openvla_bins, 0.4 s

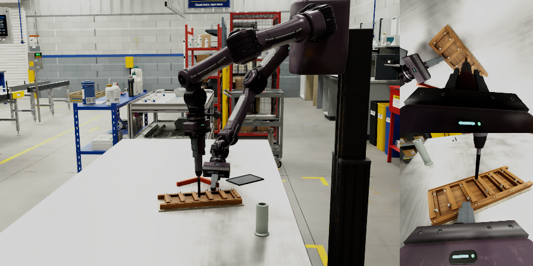R 54 218 1708, -15 66 -73, -98 -4 17, 0. L -4 75 1577, 6 99 15, -57 16 -80, 34. Base. Camera 1336, -1 -98 -19

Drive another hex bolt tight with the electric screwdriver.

128 128 128 128 128 128 0 128 132 129 128 128 128 0 128 128 128
